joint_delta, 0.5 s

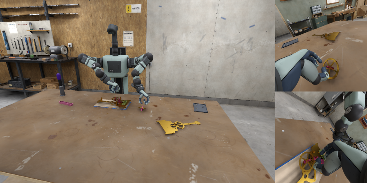R joints 109 8 64 72 26 -36 -96, 528 87 91, 3 8 -100, -7 99 8, 5, tips 15 27 90, 15 53 92, 6 37 62, -9 34 55. L joints 115 33 40 89 54 27 49, 638 327 40, 53 -18 -83, -30 -95 2, 8, tips 15 -25 90, 15 -54 91, 6 -37 62, -9 -34 55. Torso joints 598. Base. Camera 1681 362 526, -94 -7 -34, -7 100 0

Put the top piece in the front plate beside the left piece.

R500500500501500500500499t500500500i500500499m500500500r500500500 L480487498474488496495500t500500500m500500500r500500500 B500500500
